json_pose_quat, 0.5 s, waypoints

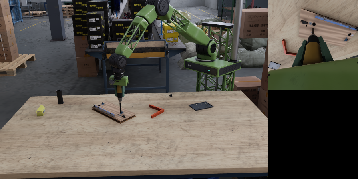R 988 54 150, -1 -1 -100, 58 -81 0, 34. Base. Camera 1905 1435 845, -56 -74 -37, -79 61 -3
{"arm": {"position": [0.988, 0.054, 0.150], "rotation": [0.005, 0.952, 0.306, -0.008], "gripper": 0.034}, "base": [0.000, 0.000, 0.000]}

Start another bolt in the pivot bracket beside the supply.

{"arm": {"position": [0.988, 0.054, 0.153], "rotation": [0.004, 0.952, 0.305, -0.008], "gripper": 0.024}}
